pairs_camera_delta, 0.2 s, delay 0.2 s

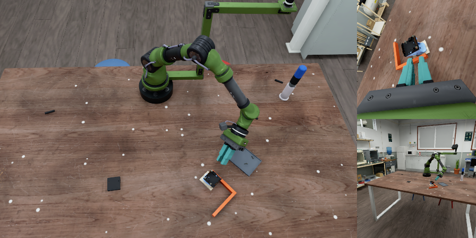R 177 165 991, -44 87 20, -56 -44 70, 14. Camera 1013, 2 -51 -86

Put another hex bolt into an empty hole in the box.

position x=+23 y=-11 z=+16 rotation rx=-19.9 ry=+22.6 rz=+7.9
